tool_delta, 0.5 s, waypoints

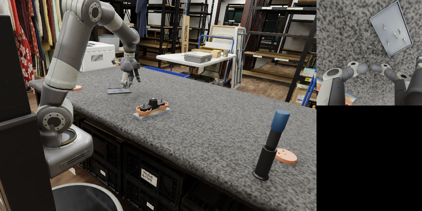R -157 363 1091, -4 100 3, 22 -2 98, 5, tips 0 -15 157, 30 125 157, 0 13 160, -30 123 159. Base. Camera 427, 3 40 92, 100 -7 0

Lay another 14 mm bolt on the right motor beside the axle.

R593550536507542454501t500500500m500500500r500502498
